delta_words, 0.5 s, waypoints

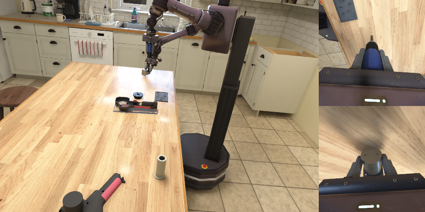R -46 690 1863, -34 88 -34, 70 0 -71, 45. L -29 438 1602, 0 100 0, -96 0 29, 32. Base. Camera 725, 4 48 87, 100 -9 0

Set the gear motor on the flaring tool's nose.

R right 1 up 55 tipaway 0 close 10 L right 2 up 2 near 1 tipaway 0 close 32 B500500500
